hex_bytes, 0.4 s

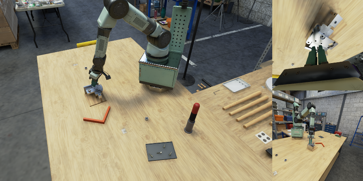R -279 748 918, -31 95 11, -32 1 -95, 11. Camera 841, 1 66 75, 100 -1 0

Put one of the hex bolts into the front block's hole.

822800863800800800FED
